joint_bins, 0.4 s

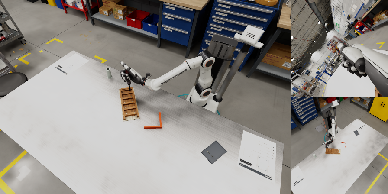R joints 43 8 109 -143 55 -151, 514 -584 1007, 76 -65 6, -65 -75 8, 0, tips 79 141 111, 31 54 85, 7 51 77, -17 53 68, -39 54 86. Torso joints 179. Base. Camera 1151 50 1847, -54 -32 -78, -51 86 0

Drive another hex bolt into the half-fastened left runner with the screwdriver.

128 128 128 128 128 128 0 128 128 128 128 128 128 128 128 128 128 128 128 128 128 128 128 128 128 128
